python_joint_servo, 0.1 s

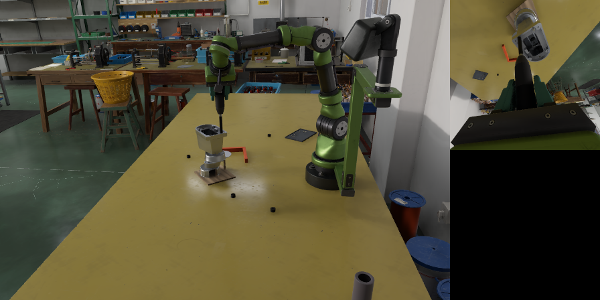R joints -38 11 -18 86 -65 106 63, 396 33 332, 15 -55 -82, 96 28 -1, 37. Camera 173 1244 648, 16 -91 -39, -99 -16 -4
arm.servo_j([-0.663, 0.186, -0.311, 1.499, -1.139, 1.851, 1.097])
arm.gripper.move(0.037)

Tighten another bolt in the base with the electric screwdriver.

arm.servo_j([-0.662, 0.186, -0.309, 1.513, -1.132, 1.835, 1.115])
arm.gripper.move(0.027)
